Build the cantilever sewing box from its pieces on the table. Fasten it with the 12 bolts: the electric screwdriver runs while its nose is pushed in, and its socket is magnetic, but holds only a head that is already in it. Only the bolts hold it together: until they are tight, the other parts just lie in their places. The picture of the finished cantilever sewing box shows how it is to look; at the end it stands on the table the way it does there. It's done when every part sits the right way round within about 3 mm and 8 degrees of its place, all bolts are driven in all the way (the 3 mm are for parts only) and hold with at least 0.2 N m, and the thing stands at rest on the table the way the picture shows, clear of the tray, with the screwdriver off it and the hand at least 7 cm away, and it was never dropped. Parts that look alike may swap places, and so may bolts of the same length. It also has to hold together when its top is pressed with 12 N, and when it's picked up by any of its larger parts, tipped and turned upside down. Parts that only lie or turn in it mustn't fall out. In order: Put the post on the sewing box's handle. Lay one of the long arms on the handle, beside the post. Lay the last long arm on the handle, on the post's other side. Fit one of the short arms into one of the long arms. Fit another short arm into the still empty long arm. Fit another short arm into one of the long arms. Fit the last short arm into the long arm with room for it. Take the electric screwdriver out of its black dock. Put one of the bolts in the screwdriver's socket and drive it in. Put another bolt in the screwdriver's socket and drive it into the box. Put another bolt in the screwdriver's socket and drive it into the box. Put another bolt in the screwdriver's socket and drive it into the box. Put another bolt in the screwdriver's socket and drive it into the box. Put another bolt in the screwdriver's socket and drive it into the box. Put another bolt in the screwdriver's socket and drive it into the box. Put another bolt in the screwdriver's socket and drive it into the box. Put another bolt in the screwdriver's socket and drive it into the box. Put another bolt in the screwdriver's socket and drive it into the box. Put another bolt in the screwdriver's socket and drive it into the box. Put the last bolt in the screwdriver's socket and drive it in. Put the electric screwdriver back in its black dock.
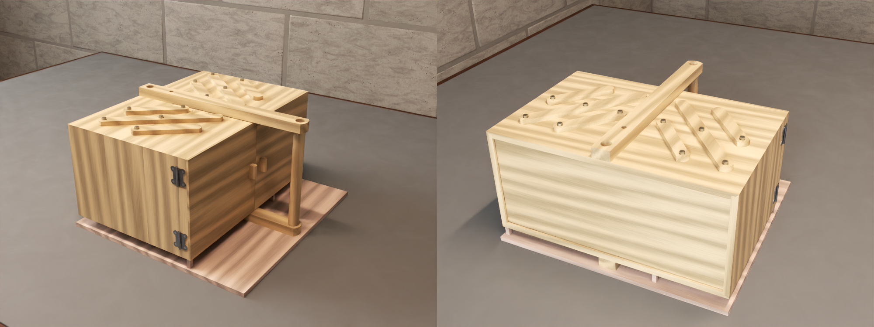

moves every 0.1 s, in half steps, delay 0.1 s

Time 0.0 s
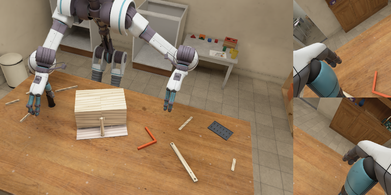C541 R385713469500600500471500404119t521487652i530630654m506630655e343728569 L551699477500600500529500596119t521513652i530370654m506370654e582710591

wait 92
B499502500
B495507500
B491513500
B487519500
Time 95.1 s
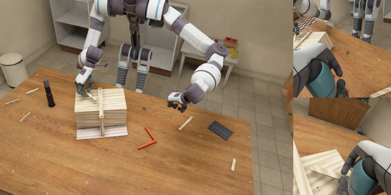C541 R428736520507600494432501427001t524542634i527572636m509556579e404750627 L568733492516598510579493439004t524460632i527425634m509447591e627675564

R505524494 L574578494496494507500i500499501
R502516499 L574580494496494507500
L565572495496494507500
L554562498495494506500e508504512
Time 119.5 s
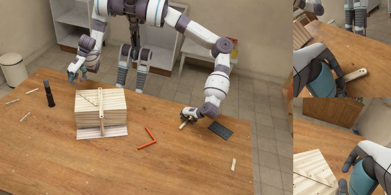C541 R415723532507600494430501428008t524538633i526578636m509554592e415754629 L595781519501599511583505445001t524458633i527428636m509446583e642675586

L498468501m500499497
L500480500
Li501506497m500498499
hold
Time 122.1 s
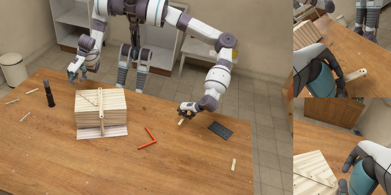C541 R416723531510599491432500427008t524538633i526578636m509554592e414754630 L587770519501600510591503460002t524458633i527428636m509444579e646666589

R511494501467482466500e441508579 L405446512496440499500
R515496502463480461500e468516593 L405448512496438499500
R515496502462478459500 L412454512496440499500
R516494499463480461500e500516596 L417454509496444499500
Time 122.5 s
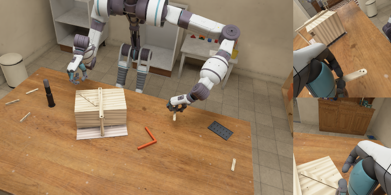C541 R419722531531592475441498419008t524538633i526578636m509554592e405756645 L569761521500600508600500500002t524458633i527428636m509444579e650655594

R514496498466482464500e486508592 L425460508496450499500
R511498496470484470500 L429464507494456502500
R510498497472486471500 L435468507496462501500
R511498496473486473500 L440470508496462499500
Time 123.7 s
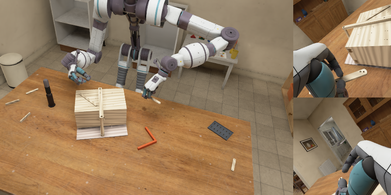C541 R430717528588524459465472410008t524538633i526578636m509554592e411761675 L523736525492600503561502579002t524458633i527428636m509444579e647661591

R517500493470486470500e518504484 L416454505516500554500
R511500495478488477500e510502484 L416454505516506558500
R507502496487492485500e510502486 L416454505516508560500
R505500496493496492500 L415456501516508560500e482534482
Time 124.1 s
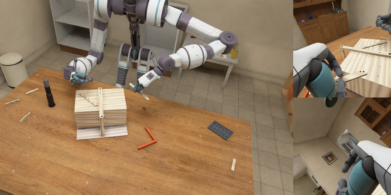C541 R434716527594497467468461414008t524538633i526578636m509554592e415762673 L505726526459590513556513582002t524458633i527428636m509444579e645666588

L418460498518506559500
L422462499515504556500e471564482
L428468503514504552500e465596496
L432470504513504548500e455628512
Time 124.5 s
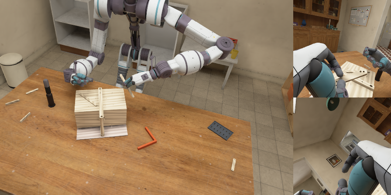C541 R435716526595492468468460414008t524538633i526578636m509554592e417761671 L486716527429565525552525581002t524458633i527428636m509444579e641676584

L434470502512504546500e439656527
L435476501513502544500
L436474503513502544500e412658540
L434474503511504543500e402648541
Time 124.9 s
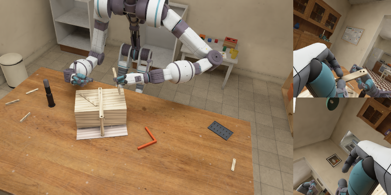C541 R435716526595492468468460414008t524538633i526578636m509554592e417762671 L472709528413537533545533583002t524458633i527428636m509444579e629704588

L434474503511504543500e389640540
L432474504513504542500
L437474505512502540500
L449480505510502533500
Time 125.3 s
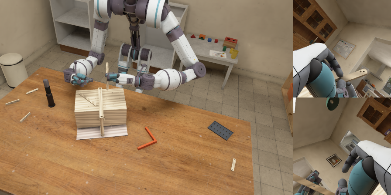C541 R435716526595492468468460414008t524538633i526578636m509554592e417762671 L458702529408507538537539584002t524458633i527428636m509444579e607732595

L466486504506502521500
L484494503504500511500
L496498501
hold
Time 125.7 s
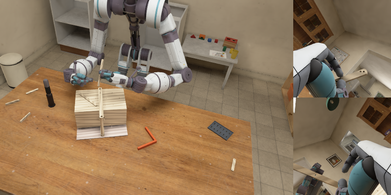C541 R434716526595492468468460414008t524538633i526578636m509554592e417762671 L450697530408490539532540586002t524458633i527428636m509444579e590746602

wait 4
L500500500
hold
hold
hold
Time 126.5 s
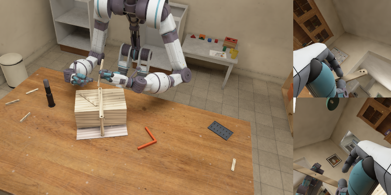C541 R435716526595492468468460414008t524538633i526578636m509554592e417762671 L450698530408490538531540586002t524458633i527428636m509444579e590746603

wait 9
R501498502t500499500i500502500
R505492503t500498500i500502499e483496507
R512486505e474494510
R520476504502500499500
R529470506
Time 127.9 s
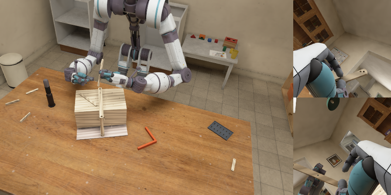C541 R436714527595492468468460414010t524536633i526580635m509554593e414761672 L450698530408490538531540586002t524458633i527428636m509444579e590746603

R535460506502500499500
R538460507501498498500
R535466506501498498500
R530476501
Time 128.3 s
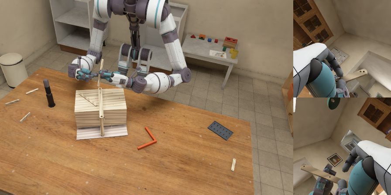C541 R443706528595492469468461413011t524536633i526580635m509554593e412761673 L450698530408490538531540586002t524458633i527428636m509444579e590746603

R524486497
R520492496
R517496495
R513498496
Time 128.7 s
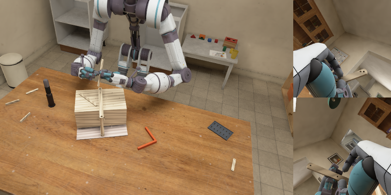C541 R448704528595492469468462413011t524536633i526580635m509554593e412761672 L450698530408490538531540586002t524458633i527428636m509444579e590746603

R508498498
R504500501
hold
hold
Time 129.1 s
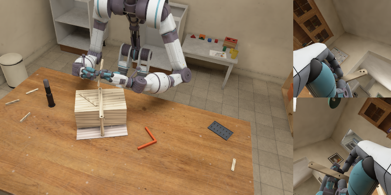C541 R450703527595492469468462413011t524536633i526580635m509554593e413761672 L450698530408490538531540586002t524458633i527428636m509444579e590746603

Rt500503500i500498500
Rt500506500i500495501
hold
Ri500495500
Ri501495500
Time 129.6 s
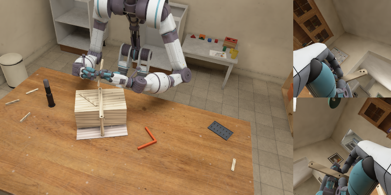C541 R450703527595492469468462413003t524541633i526576636m509554593e413761672 L450698530408490538531540586002t524458633i527428636m509444579e590746603

Rt500502500
Rt500502500
R502500499t500499500i500498499 Lt500494497
Rt500501498i500496497m500500499
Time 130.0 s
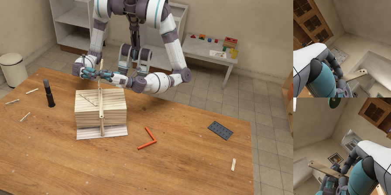C541 R450703527595492469468462413000t524543634i527573636m509554593e413761672 L450698530408490538531540586002t524458633i527428636m509444579e590746603

Rt501504497i501494496m500499496
R500500500t501505497 Li501505498
Rt501507498i501493497m500500496
Rm500500496
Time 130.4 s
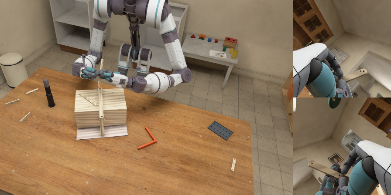C541 R450703527595492469468462413000t524542633i527572635m509553589e413761672 L450698530408490538531540586002t524458633i527429636m509444579e590746603

Rt501507497m500500496
Rm500500496 Lt500497499i500502499
Rt501506497m500500496 Lt500501500i500500499
Rm500500496 Li500499500
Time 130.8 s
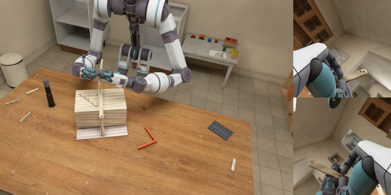C541 R450703527595492469468462413000t524542633i527572636m509554584e413761672 L450698530408490538531540586002t524458633i527429636m509444579e590746603

Rm500500497
Rt501505497i501494497m500501497 Lt500501500i500498500
Lt500502500i500498500
Rm500502498 Lt500505500i499495500m500500501
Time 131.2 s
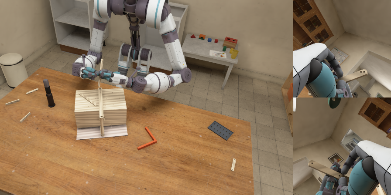C541 R450703527595492469468462413001t524542633i527572636m509554580e413761672 L450698530408490538531540586004t524459633i527427636m509444579e590746603

Li499494500m500501506
Lt500502500m500500507
Rt501506497 Lm500500507
L504500499t500499500m500500507
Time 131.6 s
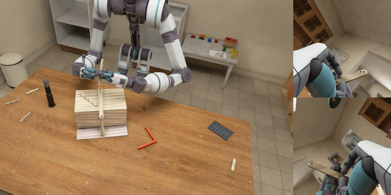C541 R450703527595492469468462413002t524542633i527572636m509556578e413761672 L450698530408490538531540586010t524463633i526421636m509444585e590746603

L511502496m500501506
L522504491m500501505
L532504488
L532504488
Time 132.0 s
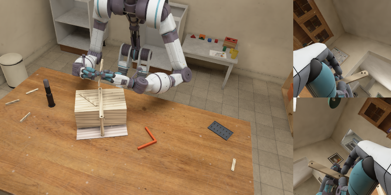C541 R450703527595492469468462413002t524542633i527572636m509556578e413761672 L453698529408490538531540586009t524463633i526421636m509445592e591746604

L526504490
L516502491
hold
hold
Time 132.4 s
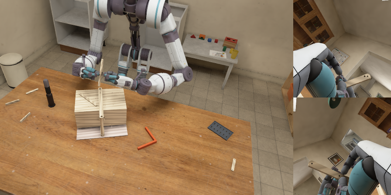C541 R450703527595492469468462413002t524542633i527572636m509556578e413761672 L458699527408490538531540586009t524463633i526421636m509446592e593745605

hold
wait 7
R502502499501498504500 L506500498
R503506497499494511500 L511502496
R505512494498490521500 L522504491499500496500
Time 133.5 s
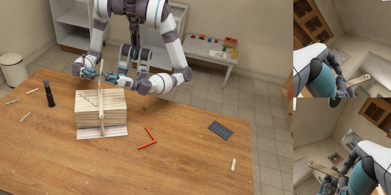C541 R450704527595494470470461413002t524542633i527572636m509556578e412761671 L459699527408490538531540586009t524463633i526421636m509446592e593746606

R510518493497486532500 L535508485498500492500
R514522491496482543500 L554512477493500483500
R515526489494478550500 L570516474490500476500
R518526490493476552500 L583518470485500465500e605412466
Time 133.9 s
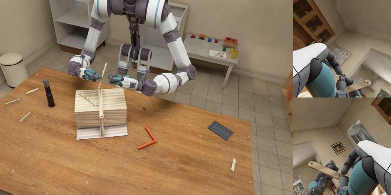C541 R453709526597516480490454412002t524542633i527572636m509556578e400757665 L467701523408499538535540585009t524463633i526421636m509446592e599742605

R520528490494474554500 L591524470483502457500
R522528489496476554500 L596524466479502452500
R520526490496476554500 L594524465478500450500e601370467
R520528492494476554500 L592528466478500450500
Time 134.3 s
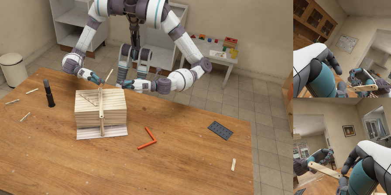C541 R457716525586550495523453415002t524542633i527572636m509556578e384749652 L486707517412531537547539579009t524463633i526421636m509446592e621722599

R520528492494476554500 L592530466478500450500e576370475
R523532493496476554500 L592532466480500450500
R525528492494476554500 L594528467480500450500
R524528490494476554500 L593532469480500450500
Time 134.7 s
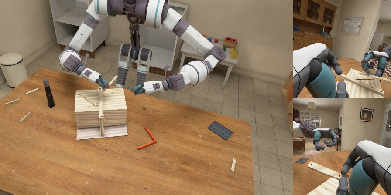C541 R461724524562579505553464423002t524542633i527572636m509556578e374739637 L505715509429564530559531574009t524463633i526421636m509445592e637696594

R526528490494476554500 L591532470478500450500
R527530492495476552500 L587530469478500450500
R525532494494478550500 L587528469478500450500
R522534495496482541500 L587530469480500450500
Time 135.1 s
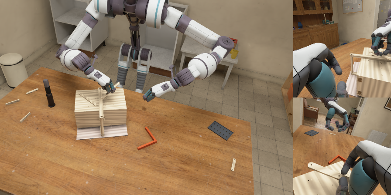C541 R464731522527596509575485436001t524542633i527572636m509556578e371729620 L525723502456588518568519571009t524463633i526421636m509446592e645676593

R516534497497484532500 L587530469480500450500
R510534499498490521500 L585532470482496453500
R506526500497494511500 L585532470483490459500
R504520501 L587538471489480470500
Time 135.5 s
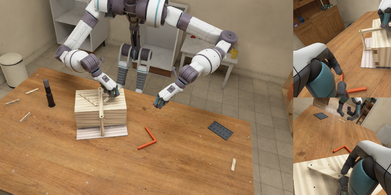C541 R466738521506599509582500443001t524542633i527572636m509556578e373724610 L545730495487599506571505570009t524463633i526421636m509446592e647665592

R502512499t501506498 L591540470492468480500
L593542469495458491500
L593540469498452499500
L597538468498448501500
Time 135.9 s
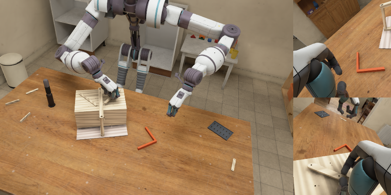C541 R467741521505600508583500444001t524542633i527572636m509556578e373725611 L564738489498600500552501585009t524463633i526421636m509445592e650656595

L596536466499446502500
L596536464499446502500
L596538464499446502500
R500502500t501505498 L598540464499446502500
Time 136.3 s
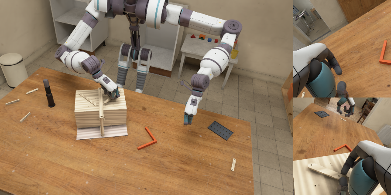C541 R467741521505600508583500444001t524542633i527572636m509556578e373725611 L584745481497600499517502598009t524463633i526421636m509445592e651649597

L596540464499446502500
L594542465499446502500
Ri501495498 L592540466499446502500
L593540467499446502500
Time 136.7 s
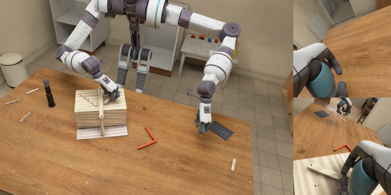C541 R467741521505600508583500444001t524542634i527571636m509556578e373725611 L604753474495600497480502598009t524463633i526421636m509445592e651653597

L592538466500446500500e487562491
L592540466500446500500
Rt501505498i501496498 L592540466498446501500
Rt501504498 L593546469499446502500
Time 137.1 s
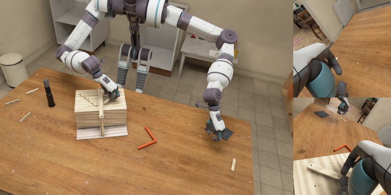C541 R467741521505600508583500444001t524542634i527571636m509556578e373725611 L624760467495600495445501584009t524463633i526421636m509445592e648665595

L594542467499446502500
L596540464498444501500
L594542467500446500500
R500500500 L583538470500452500500
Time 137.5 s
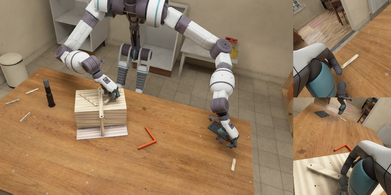C541 R467741521505600508583500444001t524542633i527571636m509556578e374725611 L644768460495600493418500557009t524463633i526421636m509445592e642680591

L570532474500458500500
L550526480498468501500
L532520488498478499500
L513512494499488498500
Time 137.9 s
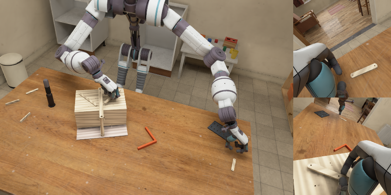C541 R467741521505600508583500444001t524542633i527571636m509556578e374725611 L658773455495600491406498533009t524463633i526421636m509445592e633692583

L501506498
hold
hold
hold
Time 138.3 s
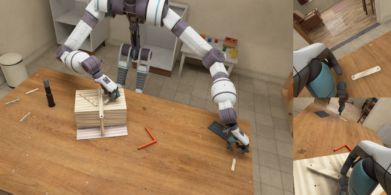C541 R467741522505600508583500444001t524542633i527571636m509556578e374725611 L659774455496600491405499530009t524463633i526421636m509445592e631693581

hold
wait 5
R500504500
R502506499
R503510497
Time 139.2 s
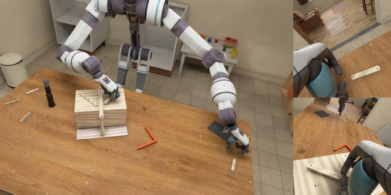C541 R467741521505600508583500444001t524542633i527571636m509556578e374725611 L659774455496600491405499530009t524463633i526421636m509445592e631693581

R503512497
R504514499
R502510499
R500506500
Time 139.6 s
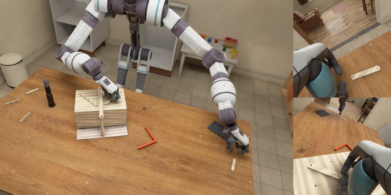C541 R467744521505600508583500444001t524542633i527571636m509556578e374726612 L659774455496600491405499530009t524463633i526421636m509445592e631693581

R500504500
hold
R502504499t500505498i500496498
hold
